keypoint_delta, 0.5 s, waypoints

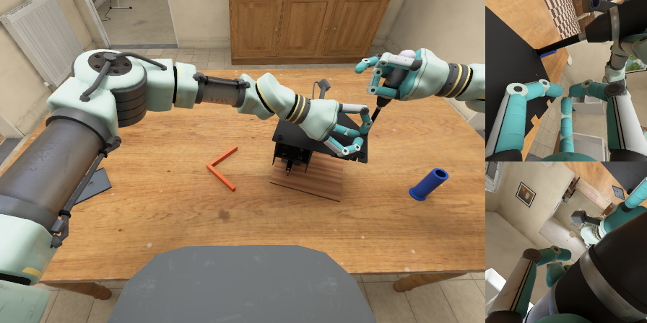R 235 241 444, -94 3 33, -33 10 -94, 2, tips 0 0 136, -8 -2 83, 12 -15 81. L 269 362 371, 93 34 -15, 35 -93 9, 13, tips 0 14 132, 13 -7 132, -13 -7 133. Base. Camera 609, 0 77 63, 100 0 0

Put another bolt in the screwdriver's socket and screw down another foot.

R500506502497496494500494503t500500500i506502440m466517439 L500500501502496500499504500t500500500i500500500m500500500 B500500500
